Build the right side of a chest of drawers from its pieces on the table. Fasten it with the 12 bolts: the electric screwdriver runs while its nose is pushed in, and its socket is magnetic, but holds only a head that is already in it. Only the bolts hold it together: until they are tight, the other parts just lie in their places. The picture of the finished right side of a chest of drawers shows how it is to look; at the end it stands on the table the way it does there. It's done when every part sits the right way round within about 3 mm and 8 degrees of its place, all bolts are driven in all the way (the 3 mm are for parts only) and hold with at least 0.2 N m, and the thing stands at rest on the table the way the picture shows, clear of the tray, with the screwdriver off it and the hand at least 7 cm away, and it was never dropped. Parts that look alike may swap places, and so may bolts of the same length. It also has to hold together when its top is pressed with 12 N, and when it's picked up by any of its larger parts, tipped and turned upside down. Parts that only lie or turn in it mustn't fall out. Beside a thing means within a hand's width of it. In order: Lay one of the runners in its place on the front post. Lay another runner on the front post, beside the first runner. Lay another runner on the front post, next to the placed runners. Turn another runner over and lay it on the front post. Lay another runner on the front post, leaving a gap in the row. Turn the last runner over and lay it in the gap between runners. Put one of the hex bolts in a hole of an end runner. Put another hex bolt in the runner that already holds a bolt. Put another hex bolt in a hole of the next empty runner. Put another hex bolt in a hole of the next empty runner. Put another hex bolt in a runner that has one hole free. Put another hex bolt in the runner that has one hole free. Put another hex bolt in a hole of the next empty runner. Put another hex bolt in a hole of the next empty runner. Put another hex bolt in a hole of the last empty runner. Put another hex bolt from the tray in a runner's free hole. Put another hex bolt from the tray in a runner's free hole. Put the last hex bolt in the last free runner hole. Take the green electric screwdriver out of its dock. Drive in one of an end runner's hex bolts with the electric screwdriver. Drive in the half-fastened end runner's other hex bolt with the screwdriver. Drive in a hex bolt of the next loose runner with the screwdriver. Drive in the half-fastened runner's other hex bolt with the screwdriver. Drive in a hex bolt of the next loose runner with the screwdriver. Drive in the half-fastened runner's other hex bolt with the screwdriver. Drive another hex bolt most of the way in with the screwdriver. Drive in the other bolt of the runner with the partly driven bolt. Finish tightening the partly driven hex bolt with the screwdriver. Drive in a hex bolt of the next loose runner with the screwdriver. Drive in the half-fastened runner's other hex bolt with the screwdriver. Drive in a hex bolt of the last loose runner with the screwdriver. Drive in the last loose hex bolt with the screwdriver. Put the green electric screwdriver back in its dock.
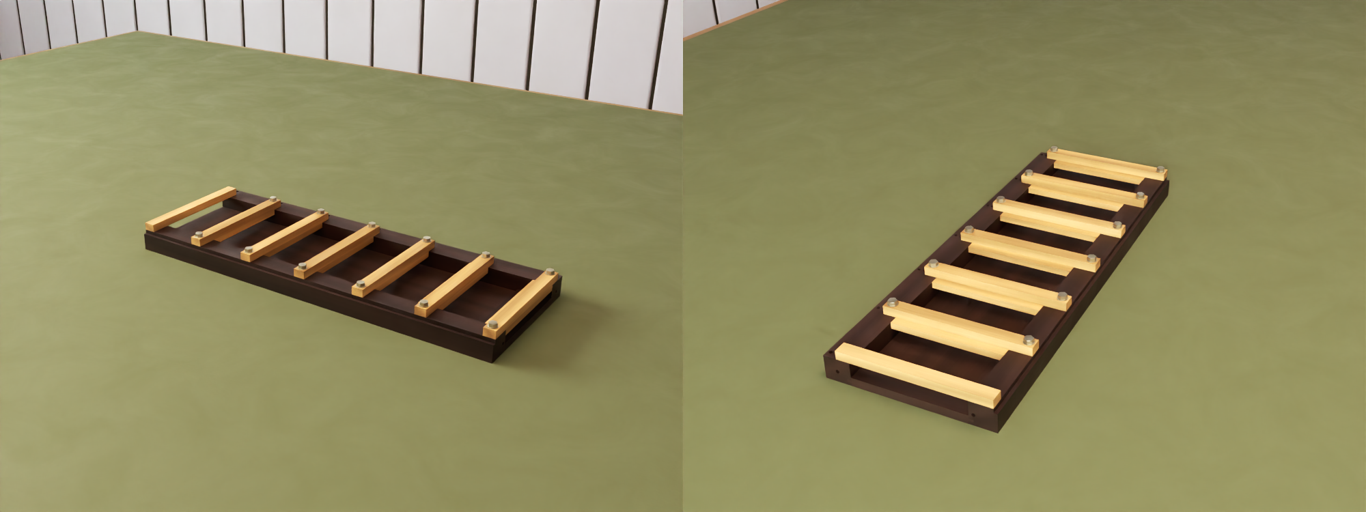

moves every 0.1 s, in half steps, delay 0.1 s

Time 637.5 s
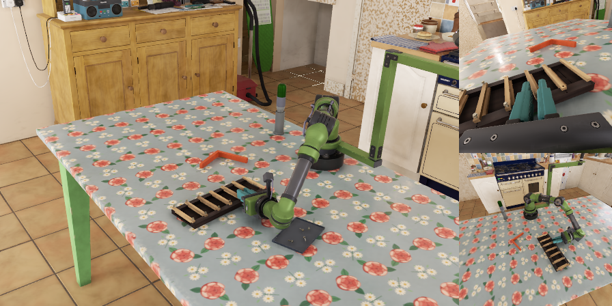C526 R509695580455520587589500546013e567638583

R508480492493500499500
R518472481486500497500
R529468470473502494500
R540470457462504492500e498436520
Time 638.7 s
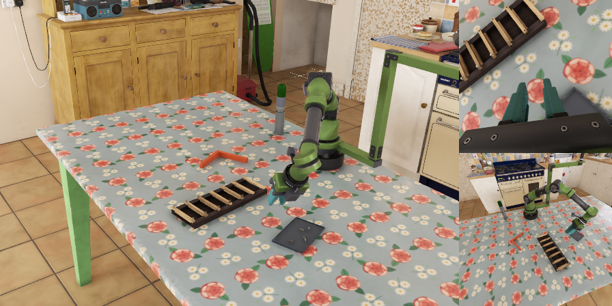C526 R534688552476585546595512528027e566610595

R556520437450514480500
R556526437450514480500
R552530443455514482500
R539534455465510484500
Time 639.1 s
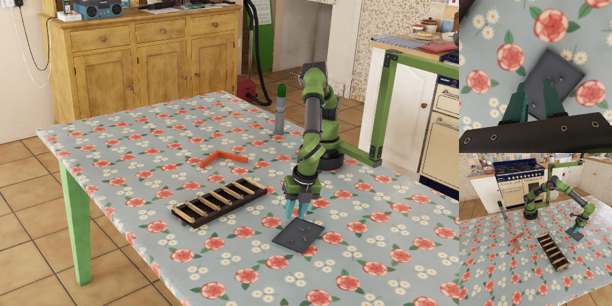C526 R546692539492599514599506514027e563604601

R528536469473506488500
R516532480483504492500
R505524491
R501518497497500499500
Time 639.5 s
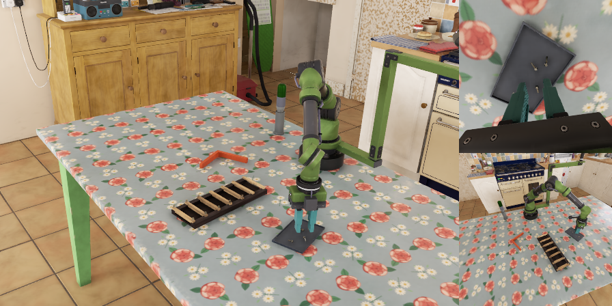C526 R552699533500600497600500508027e560604602

R500510500
R500504500
R500502500
hold
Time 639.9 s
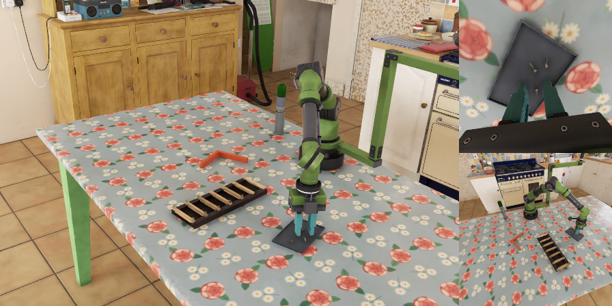C526 R552701533500600497600500509027e559605602

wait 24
R500500500500500500486
R500506500
R499514503500498500500
R499514503
R501510502
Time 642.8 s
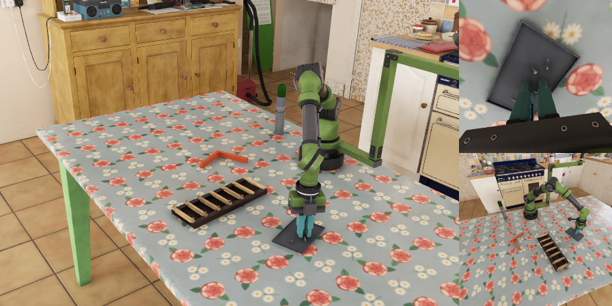C526 R552703533500600497600500510013e559605601

R500506500
hold
R500500500
R500500500500500500487
hold
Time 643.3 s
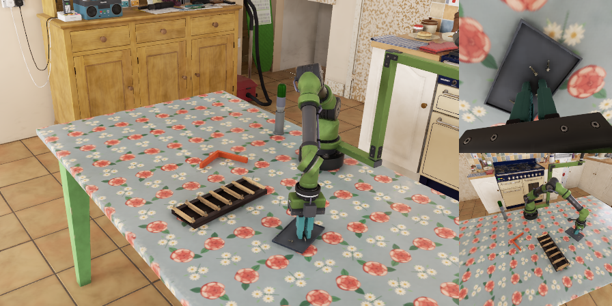C526 R552704533500600497600500510013e559606601

R500500500
hold
hold
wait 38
R500492500
